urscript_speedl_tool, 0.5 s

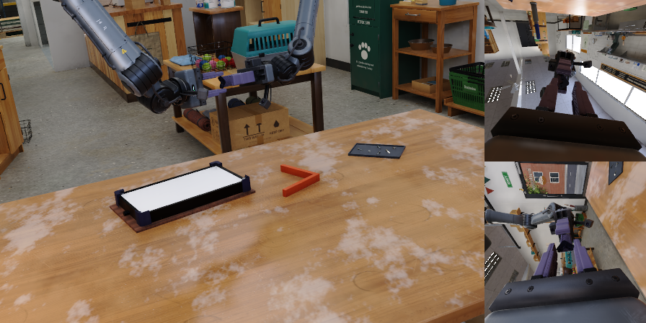R -93 314 1466, 70 7 71, 8 98 -18, 34. L -62 316 1487, -71 -7 -70, 70 -18 -69, 30. Base. Camera 583, -3 35 94, 100 10 0

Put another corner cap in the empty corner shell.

speedl(in_tool([0.000, 0.000, 0.000, 0.00, 0.00, 0.00]), a=5) # right
rq_move(170) # right
speedl(in_tool([-0.002, -0.005, 0.026, 0.00, 0.00, 0.00]), a=5) # left
rq_move(174) # left
set_base([0.000, 0.000, 0.000])
